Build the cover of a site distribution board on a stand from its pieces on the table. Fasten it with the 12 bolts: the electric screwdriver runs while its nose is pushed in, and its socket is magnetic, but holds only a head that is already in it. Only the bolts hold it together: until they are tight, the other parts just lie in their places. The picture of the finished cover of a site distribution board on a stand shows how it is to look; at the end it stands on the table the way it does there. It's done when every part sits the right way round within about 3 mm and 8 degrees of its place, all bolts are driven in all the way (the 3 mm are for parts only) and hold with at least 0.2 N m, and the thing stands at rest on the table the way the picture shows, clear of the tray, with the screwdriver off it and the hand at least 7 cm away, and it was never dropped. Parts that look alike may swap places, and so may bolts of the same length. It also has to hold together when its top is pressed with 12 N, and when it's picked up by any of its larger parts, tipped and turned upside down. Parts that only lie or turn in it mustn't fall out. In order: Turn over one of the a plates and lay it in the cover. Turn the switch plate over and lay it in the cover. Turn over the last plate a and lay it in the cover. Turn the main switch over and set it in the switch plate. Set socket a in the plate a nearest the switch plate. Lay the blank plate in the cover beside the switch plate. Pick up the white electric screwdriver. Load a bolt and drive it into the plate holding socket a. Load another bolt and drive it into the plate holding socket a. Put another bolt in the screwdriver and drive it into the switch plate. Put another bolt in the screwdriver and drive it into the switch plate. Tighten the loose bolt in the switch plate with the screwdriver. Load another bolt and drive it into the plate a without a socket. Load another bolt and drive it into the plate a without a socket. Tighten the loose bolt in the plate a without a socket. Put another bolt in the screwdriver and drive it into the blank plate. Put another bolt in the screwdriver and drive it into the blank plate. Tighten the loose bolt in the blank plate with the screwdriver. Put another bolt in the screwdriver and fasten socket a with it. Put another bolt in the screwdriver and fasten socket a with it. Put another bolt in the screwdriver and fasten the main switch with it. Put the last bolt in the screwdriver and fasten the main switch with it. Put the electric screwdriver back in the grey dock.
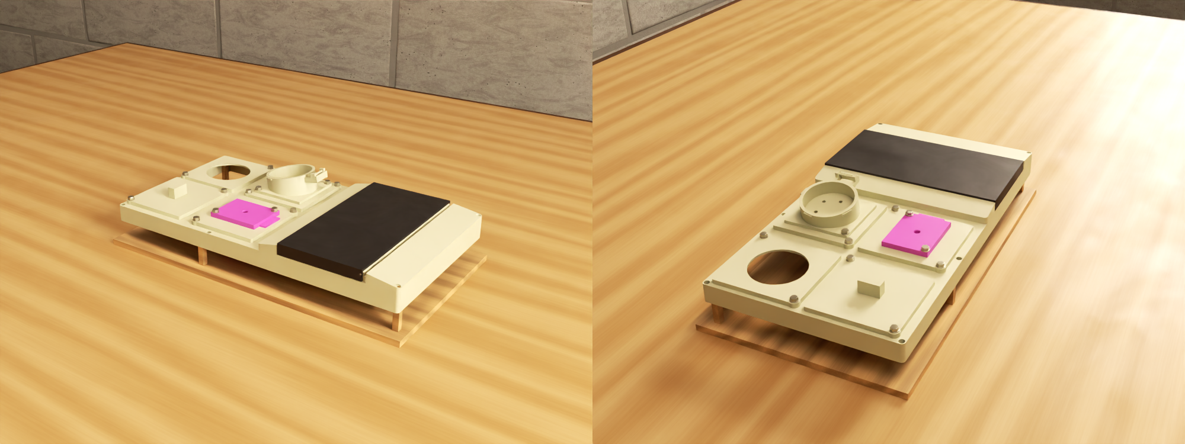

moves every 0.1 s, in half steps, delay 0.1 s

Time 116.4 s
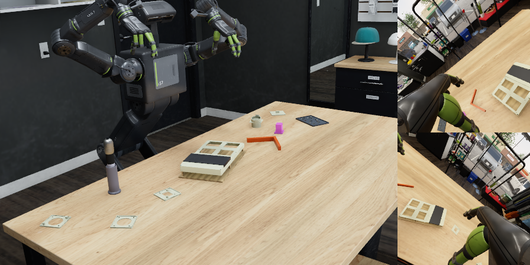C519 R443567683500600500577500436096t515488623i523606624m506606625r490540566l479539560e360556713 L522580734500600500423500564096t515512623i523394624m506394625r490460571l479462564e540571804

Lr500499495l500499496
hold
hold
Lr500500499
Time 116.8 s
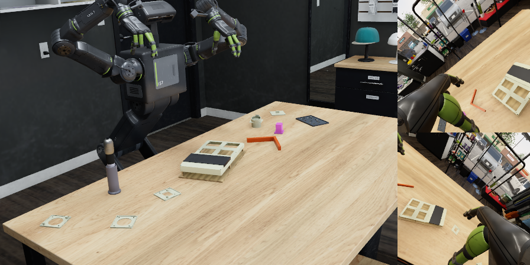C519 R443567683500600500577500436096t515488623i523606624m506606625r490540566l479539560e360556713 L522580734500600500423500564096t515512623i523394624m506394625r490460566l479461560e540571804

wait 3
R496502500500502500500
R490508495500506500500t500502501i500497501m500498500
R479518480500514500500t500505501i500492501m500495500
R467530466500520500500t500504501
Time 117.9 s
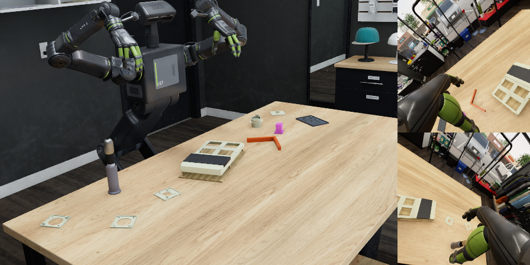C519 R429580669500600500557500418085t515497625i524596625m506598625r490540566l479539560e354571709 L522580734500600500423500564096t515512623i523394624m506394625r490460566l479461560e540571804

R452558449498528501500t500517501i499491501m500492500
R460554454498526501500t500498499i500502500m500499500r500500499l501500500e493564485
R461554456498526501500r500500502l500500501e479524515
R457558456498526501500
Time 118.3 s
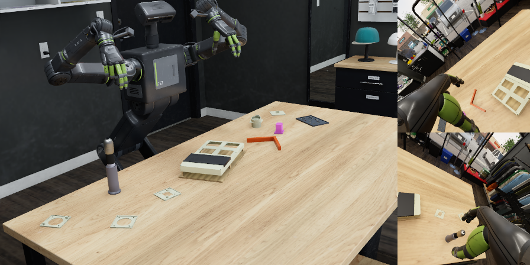C519 R420593657500600500539499408078t515502625i523595626m506595625r490540565l479539559e351584707 L522580734500600501423499564096t515512623i523394624m506394625r490460566l479461560e540571804

R449566456498528501500l500500501
R449572451498528501500
R451572450500526500500t500499500
R451572455500526500500
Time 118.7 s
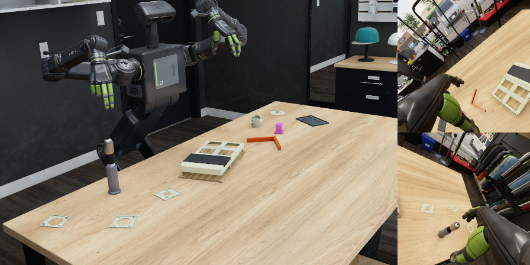C519 R409608646500600500520500402084t515497624i523596626m506596625r490540566l479539559e345582715 L522580735500600500423500564096t515512623i523394624m506394625r490460566l479461560e540571804

R452572459498526501500
R453572461498526501500
R453576458498526501500
R456578459498524501500
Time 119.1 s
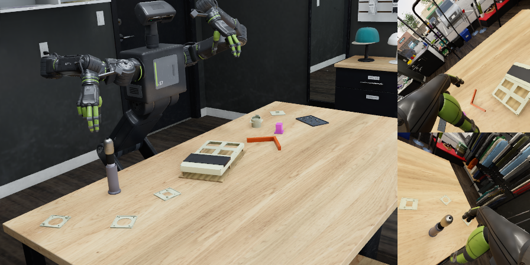C519 R398625637500600499500499400084t515497624i523596626m506596625r490540566l479539559e344581716 L522580734500600500423500564096t515512623i523394624m506394625r490460566l479461560e540571804

R459578460498524501500
R457578461498524501500
R459576464498522501500
R464568468497520499500
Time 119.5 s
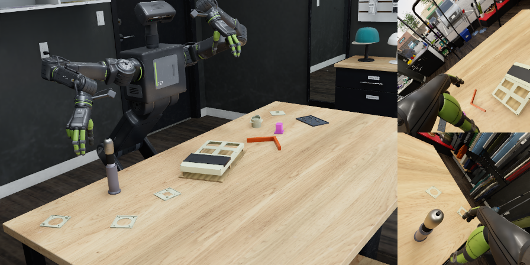C519 R389643628499600499483499401084t515497624i523596626m506596625r490540566l479539559e346583713 L522580734500600500423500564096t515512623i523394624m506394625r490460566l479461560e540571804

R473554475497516499500
R483538484500512500500
R491522494500508500500
R497508499
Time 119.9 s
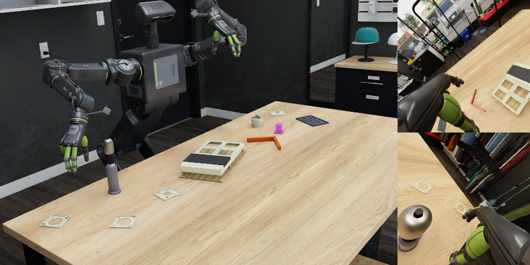C519 R385652623500600499474499403084t515497624i523596626m506596625r490540566l479539559e348585710 L522580734500600500423500564096t515512623i523394624m506394625r490460566l479461560e540571804

hold
hold
hold
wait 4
B499496500
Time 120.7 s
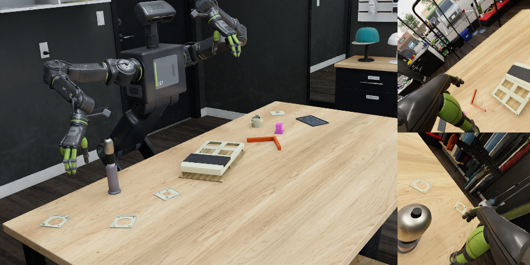C519 R385653623500600499473499404084t515497624i523596626m506596625r490540566l479539559e348586709 L522580734500600500423500564096t515512623i523394624m506394625r490460566l479461560e540571804

B498487500
B497475500
B495464500
B494456500
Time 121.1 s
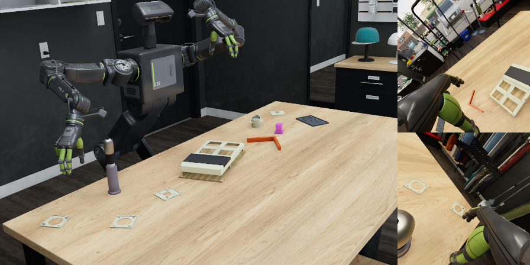C519 R380652619499600498473498404084t515497624i523596626m506596625r490540566l479539559e344586705 L517580730499600500423499564096t515512623i523394624m506394625r490460566l479461560e536571800

B493451500
B493451499
B494453499
B495458500
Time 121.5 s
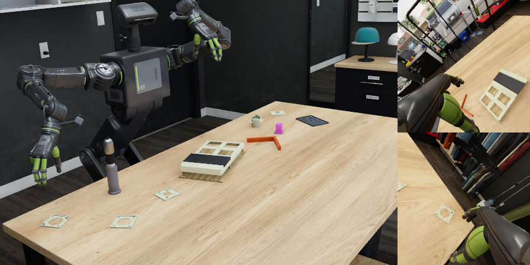C519 R361653602500600499473499404084t515497624i523596626m506596625r490540566l479539559e325586688 L498580713500600501423500564096t515512623i523394624m506394625r490460566l479461560e517571783

B495465500
B496475500
B498488500
hold
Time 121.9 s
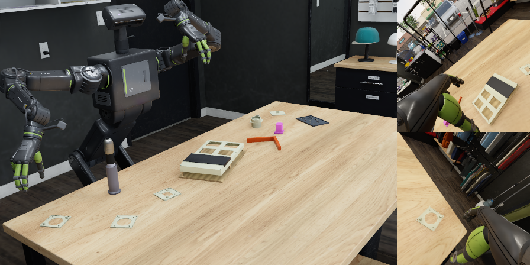C519 R352653594500600499473499404084t515497624i523596626m506596625r490540566l479539559e317585681 L489580705500600501423500564096t515512623i523394624m506394625r490460566l479461560e509571776

hold
hold
R496502498
hold
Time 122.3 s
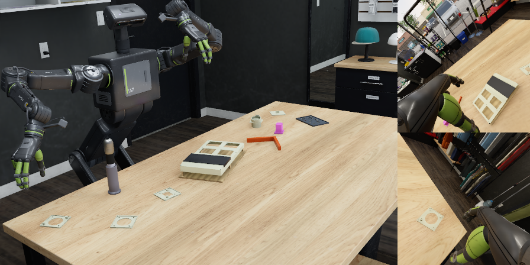C519 R353653595499600499473498404084t515497624i523596626m506596625r490540566l479539559e317586681 L491580706500600500423499564096t515512623i523394624m506394625r490460566l479461560e509571776

hold
hold
hold
hold
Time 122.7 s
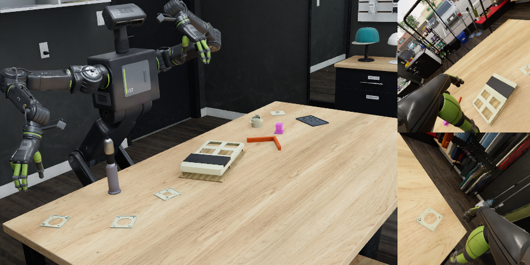C519 R353653595500600499473499404084t515497624i523596626m506596625r490540566l479539559e317586681 L490580706500600500423500564096t515512623i523394624m506394625r490460566l479461560e509571776

hold
hold
hold
hold
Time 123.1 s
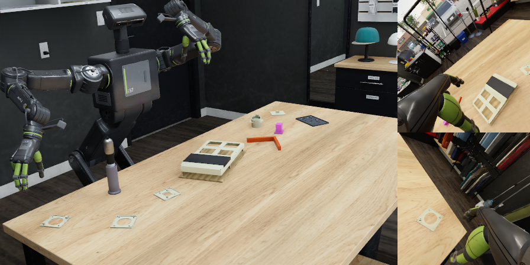C519 R353653595500600499473499404084t515497624i523596626m506596625r490540566l479539559e317586681 L490580706500600501423500564096t515512623i523394624m506394625r490460566l479461560e509571776

hold
R503498501
R507504496
R516510488
R533520477
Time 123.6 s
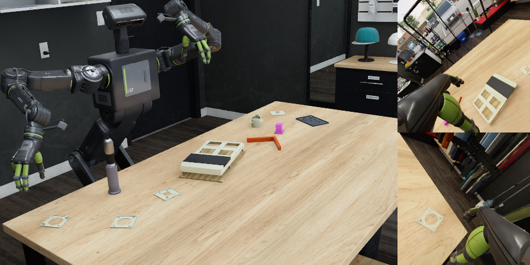C519 R355654593500600499473499404084t515497624i523596626m506596625r490540566l479539559e318587679 L490580706500600500423500564096t515512623i523394624m506394625r490460566l479461560e509571776

R546530467
R554540458
R554542455
R550540460
